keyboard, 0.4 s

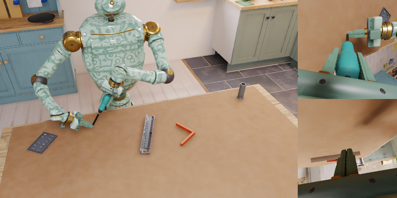R -356 1049 1158, 76 62 20, -26 0 97, 1. L -260 897 1185, -48 87 -13, -88 -47 12, 37. Base. Camera 1108, -1 60 80, 100 1 0

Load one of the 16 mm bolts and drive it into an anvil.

R> x1 L> d1 r1 w1 x10
